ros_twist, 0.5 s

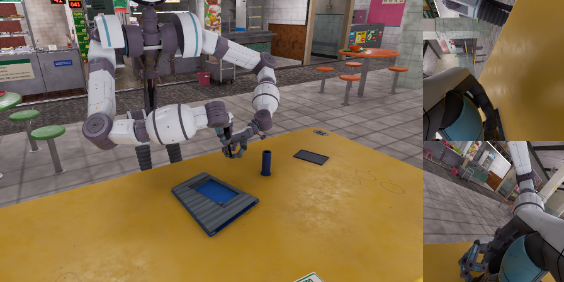R 480 189 934, -23 25 -94, -67 66 34, 21, tips 23 32 152, 35 70 154, 10 78 154. L 458 230 809, 59 -59 -55, 71 71 0, 0, tips 25 -51 133, 28 -67 135, 9 -55 81. Base. Camera 1529 -368 1458, -83 38 -42, 43 90 -3

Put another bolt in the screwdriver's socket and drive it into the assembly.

right_twist: {linear: {x: 0.000, y: 0.000, z: -0.001}, angular: {x: 0.00, y: 0.00, z: 0.00}}
right_gripper: {position: 0.006}
right_thumb: {thumb_x: -0.001, thumb_y: -0.002, thumb_z: -0.002}
right_index: {index_x: 0.000, index_y: 0.000, index_z: 0.000}
right_middle: {middle_x: 0.000, middle_y: 0.002, middle_z: 0.002}
left_twist: {linear: {x: 0.000, y: 0.000, z: 0.000}, angular: {x: 0.00, y: 0.00, z: 0.00}}
left_gripper: {position: 0.000}
left_thumb: {thumb_x: 0.000, thumb_y: 0.000, thumb_z: 0.000}
left_index: {index_x: 0.000, index_y: 0.000, index_z: 0.000}
left_middle: {middle_x: 0.000, middle_y: 0.000, middle_z: 0.000}
cmd_vel: {linear: {x: 0.000, y: 0.000}, angular: {z: 0.000}}
